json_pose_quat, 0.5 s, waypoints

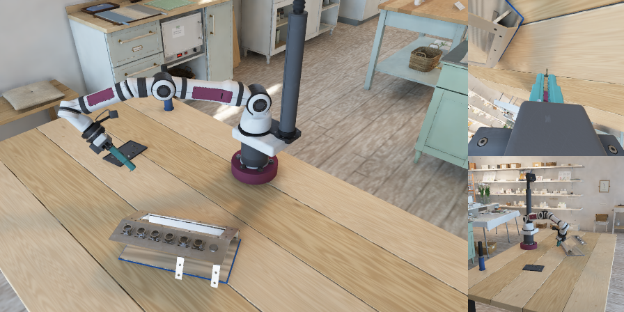R 378 -199 130, -35 54 -76, -43 -82 -38, 6. Camera 838 678 850, -59 -55 -59, -68 73 0
{"arm": {"position": [0.378, -0.199, 0.130], "rotation": [0.248, -0.924, 0.170, 0.238], "gripper": 0.006}}

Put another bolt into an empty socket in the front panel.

{"arm": {"position": [0.437, -0.097, 0.146], "rotation": [0.335, -0.795, 0.397, 0.314], "gripper": 0.005}}
